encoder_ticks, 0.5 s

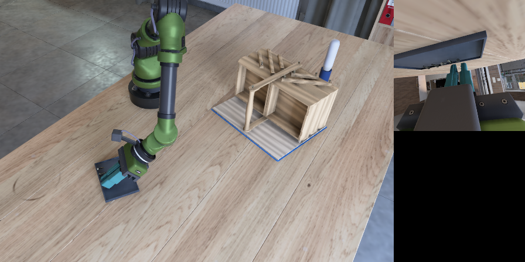R joints 27 43 -18 112 -78 52 -51, 180 -398 791, -49 -62 -61, 78 -62 0, 8. Camera 708 -728 1533, -41 59 -69, 82 57 1
2360,2536,1840,3328,1155,2643,1467,8

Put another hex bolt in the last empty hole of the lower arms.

2373,2547,1858,3324,1139,2648,1484,9
